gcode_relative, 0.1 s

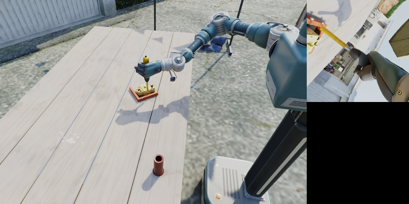R 692 -171 954, 93 -35 -6, 34 93 -10, 0, tips 10 51 119, 19 38 118, 6 39 72, -10 40 71, -23 38 69. Base. Camera 422 677 1538, 15 -71 -69, -98 -20 -1

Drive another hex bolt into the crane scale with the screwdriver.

G91 G1 X0.3 Y5.9 Z6.2 A-1.8 B-0.3 C1.0 S0.3
